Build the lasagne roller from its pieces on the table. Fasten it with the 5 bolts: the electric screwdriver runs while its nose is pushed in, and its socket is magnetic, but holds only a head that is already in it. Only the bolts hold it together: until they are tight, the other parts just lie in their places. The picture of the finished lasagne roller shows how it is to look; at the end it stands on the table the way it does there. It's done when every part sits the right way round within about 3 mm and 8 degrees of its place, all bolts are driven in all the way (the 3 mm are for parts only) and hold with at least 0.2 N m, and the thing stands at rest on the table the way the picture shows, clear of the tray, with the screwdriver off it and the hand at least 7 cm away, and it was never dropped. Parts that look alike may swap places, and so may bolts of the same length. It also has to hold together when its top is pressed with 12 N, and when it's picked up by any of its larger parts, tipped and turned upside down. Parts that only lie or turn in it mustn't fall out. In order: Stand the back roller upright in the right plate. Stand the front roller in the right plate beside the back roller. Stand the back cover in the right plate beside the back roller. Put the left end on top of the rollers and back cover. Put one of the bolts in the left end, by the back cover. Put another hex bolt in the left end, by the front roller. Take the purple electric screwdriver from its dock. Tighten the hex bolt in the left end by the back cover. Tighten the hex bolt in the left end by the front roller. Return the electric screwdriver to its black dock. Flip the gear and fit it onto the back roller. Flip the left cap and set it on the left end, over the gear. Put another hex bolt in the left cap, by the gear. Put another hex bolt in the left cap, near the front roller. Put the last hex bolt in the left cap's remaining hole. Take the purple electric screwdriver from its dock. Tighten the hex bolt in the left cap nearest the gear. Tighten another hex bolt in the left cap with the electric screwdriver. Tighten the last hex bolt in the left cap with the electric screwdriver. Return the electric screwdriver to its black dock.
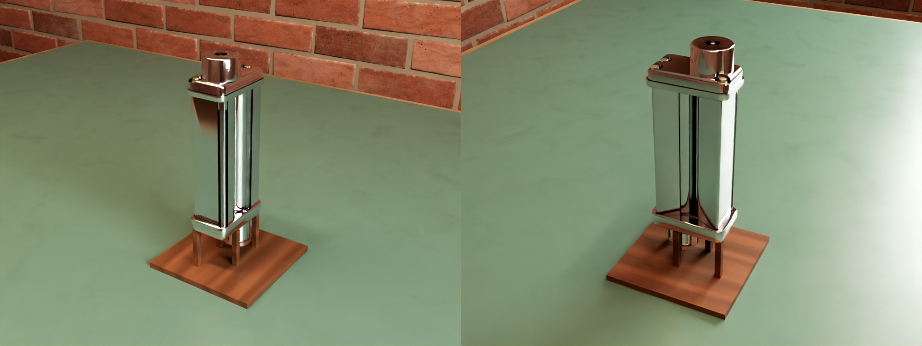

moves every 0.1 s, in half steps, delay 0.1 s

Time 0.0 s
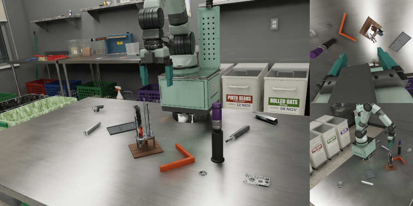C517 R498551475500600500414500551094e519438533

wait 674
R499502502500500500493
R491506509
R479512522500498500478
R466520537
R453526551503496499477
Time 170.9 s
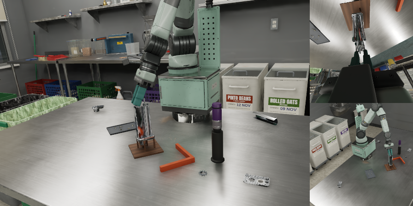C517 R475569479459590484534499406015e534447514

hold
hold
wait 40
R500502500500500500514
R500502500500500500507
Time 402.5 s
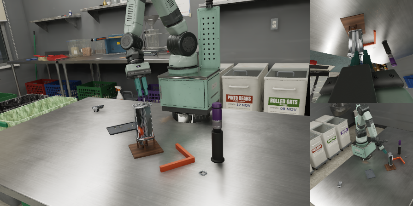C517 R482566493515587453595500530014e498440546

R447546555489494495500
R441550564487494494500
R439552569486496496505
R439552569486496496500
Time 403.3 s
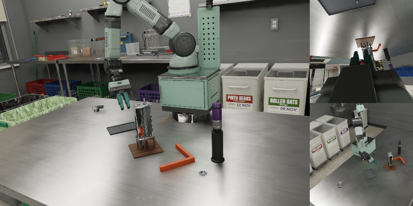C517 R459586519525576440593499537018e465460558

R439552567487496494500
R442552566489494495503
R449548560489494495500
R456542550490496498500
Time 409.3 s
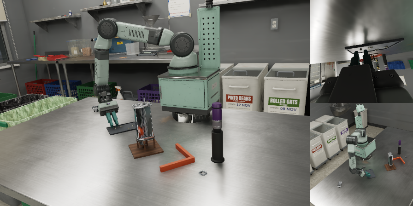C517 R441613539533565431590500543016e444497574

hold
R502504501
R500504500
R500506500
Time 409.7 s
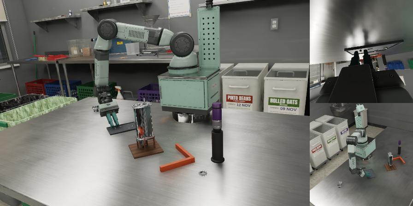C517 R441614539534565432590500544016e444498574

hold
R500500500
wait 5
R500500500500500500484
hold
hold
hold
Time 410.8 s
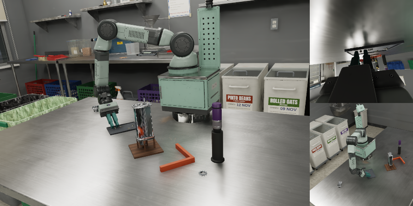C517 R441614539533565432590500544008e444498574

hold
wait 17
R502488501
R503474499499498502500
R504464495498494505500
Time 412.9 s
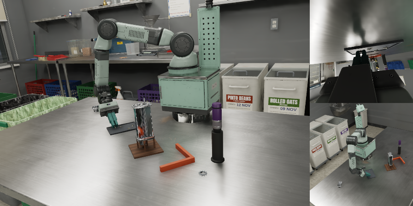C517 R441613539533565432590500544006e444498574

R507462490495486511500
R513464482492476518500
R518470473489468524500
R524470467489460530500
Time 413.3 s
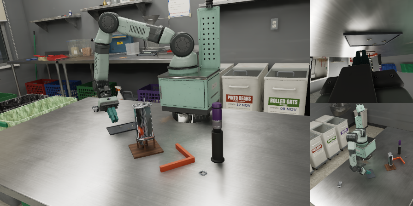C517 R443606537535565433583511554006e446490573

R524468465487456534500
R524466465486454536500
R525466463486452537500
R523468464486454536500
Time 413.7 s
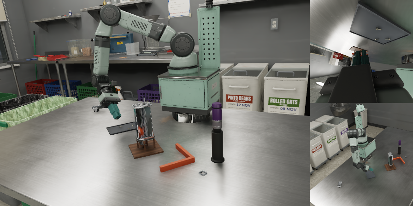C517 R448599529539569439557534575006e450482570

R522468461485454535500
R522468461485454535500
R523468462486454537500
R523468462486454537500
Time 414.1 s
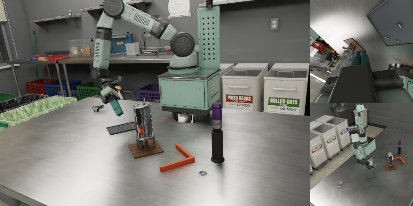C517 R453592521540573445518553583006e454474567

R522466461486454536500
R521466463486454536500
R522468461486454536500
R522468461486456536500
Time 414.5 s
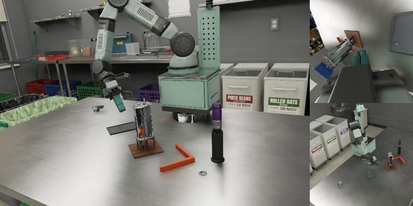C517 R457585513537578450475560576006e460466565

R522466461486454536500
R523466462484454537500
R523466462485454535500
R523466464486454536500
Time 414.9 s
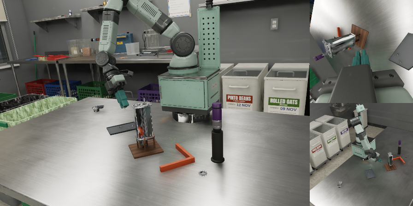C517 R462578505532582454437555555006e466459563

R521464463486454536500
R519466462486456536500
R520466461486454537500
R522464460484454537500
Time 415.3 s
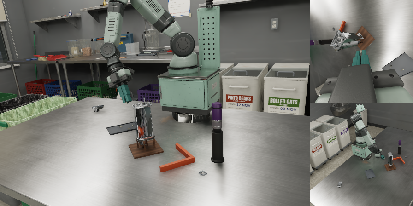C517 R466571498525586455411539525006e473453562

R522464461484454537500
R518468464487456534500
R517470466488458532500
R516474470489466526500
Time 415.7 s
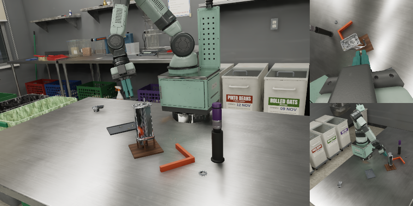C517 R470564490518587454402515490006e479448562

R512480479491474520500
R510496483493482515500
R507512484496490509500
R506522487
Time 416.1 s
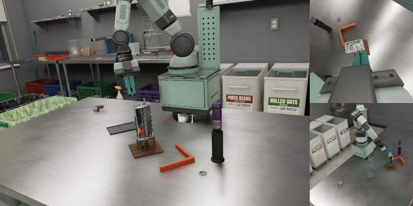C517 R473562485515586451404501473006e481447562

R501524492
R500520496500500500500
R499514497
R500512500
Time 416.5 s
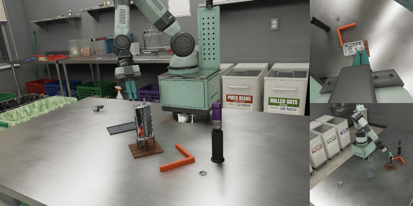C517 R473566483514586451404500472006e476450560

R501510498
hold
R500502500
hold
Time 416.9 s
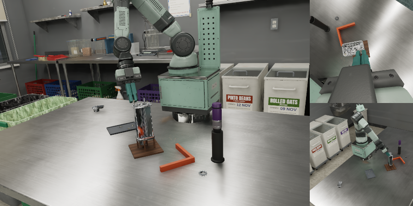C517 R473568483514586451404500472006e475451559

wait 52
R500502500500498500500
R500504500501498503500
R498506499501498503500
hold
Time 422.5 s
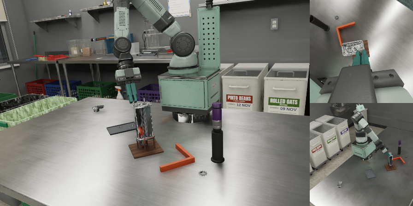C517 R473568483514586452404499471006e475452559

R499502497
R501502498
hold
R501500503
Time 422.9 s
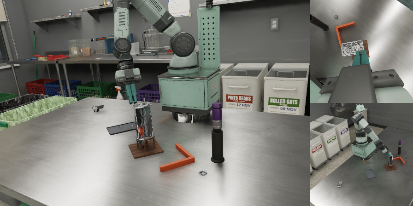C517 R473569483514587452404499471006e474452558

hold
R498500499
hold
hold
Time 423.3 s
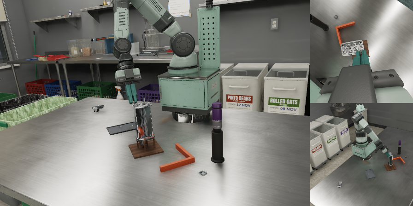C517 R473569483514587452404499471006e474452559

hold
R502500501
hold
R499502502
hold
R500500500
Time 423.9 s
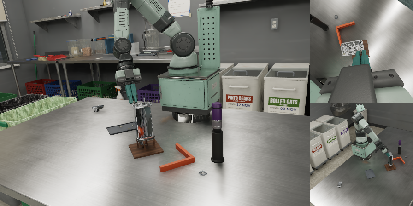C517 R473569483514587452404499471006e474452559

R501500498
hold
R500502500
R500504500
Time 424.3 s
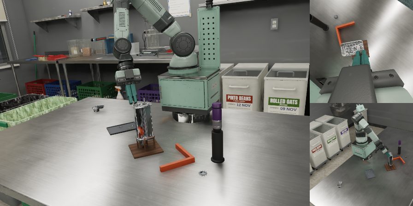C517 R473569483514587452404499471006e474452558

R500506500
R500506500
R500504500
hold
